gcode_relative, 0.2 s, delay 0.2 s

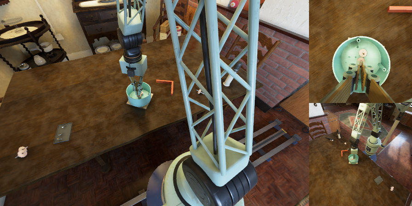R 592 54 86, 1 0 -100, -62 -79 -1, 3. Base. Camera 48 180 670, 56 -25 -79, -41 -91 0

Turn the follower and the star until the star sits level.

G91 G1 X-1.1 Y0.3 Z0.1 A-1.1 B-1.1 C0.0 S0.0
